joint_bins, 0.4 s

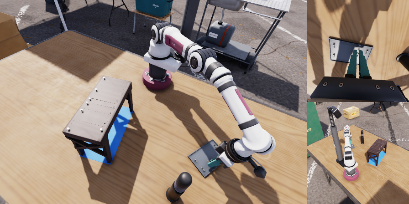R joints -53 76 33 -32 95 136, 334 423 33, -3 -15 -99, 94 -34 2, 6. Camera 645 293 619, -59 -28 -76, -49 87 7

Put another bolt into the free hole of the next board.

133 107 155 97 126 34 11
